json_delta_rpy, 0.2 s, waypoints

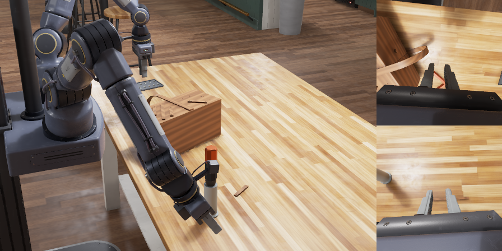R 324 -638 887, 53 1 -85, 5 -100 2, 26. L 394 229 972, 1 0 -100, 0 100 0, 20. Base. Camera -92 -1621 1673, 30 85 -44, 94 -34 -1

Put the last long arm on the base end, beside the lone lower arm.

{"right": {"position": {"x": -3.7, "y": -26.7, "z": -41.9}, "rotation": {"roll": 0.7, "pitch": -0.7, "yaw": -1.2}}, "left": {"position": {"x": 0.1, "y": 0.0, "z": 0.0}}, "base": {"forward": 0.0, "left": 0.2, "turn_left": 0.0}}
